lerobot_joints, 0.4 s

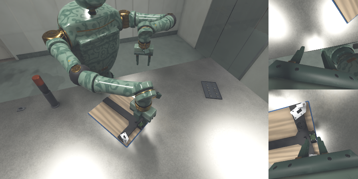R joints 102 9 -77 41 114 -115 -29, 704 -143 59, 1 -2 -100, 99 13 1, 28. L joints 110 38 -82 124 137 -119 76, 440 130 121, 0 0 -100, -77 -64 0, 59. Torso joints 162. Base. Camera 923 -396 643, -50 46 -73, 68 73 0
{"right_j1.pos": 102.2, "right_j2.pos": 9.3, "right_j3.pos": -76.7, "right_j4.pos": 41.4, "right_j5.pos": 114.5, "right_j6.pos": -115.2, "right_j7.pos": -28.6, "right_grip.pos": 25, "left_j1.pos": 110.3, "left_j2.pos": 38.5, "left_j3.pos": -82.2, "left_j4.pos": 123.9, "left_j5.pos": 137.2, "left_j6.pos": -119.2, "left_j7.pos": 76.4, "left_grip.pos": 54, "t1.pos": 161.9, "forward.pos": 0.0, "left.pos": 0.0, "turn_left.pos": 0.0}

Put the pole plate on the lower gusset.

{"right_j1.pos": 104.2, "right_j2.pos": 9.5, "right_j3.pos": -76.0, "right_j4.pos": 41.9, "right_j5.pos": 117.0, "right_j6.pos": -118.7, "right_j7.pos": -26.4, "right_grip.pos": 25, "left_j1.pos": 110.3, "left_j2.pos": 38.5, "left_j3.pos": -82.2, "left_j4.pos": 124.0, "left_j5.pos": 137.2, "left_j6.pos": -119.2, "left_j7.pos": 76.4, "left_grip.pos": 54, "t1.pos": 161.9, "forward.pos": 0.0, "left.pos": 0.0, "turn_left.pos": 0.0}
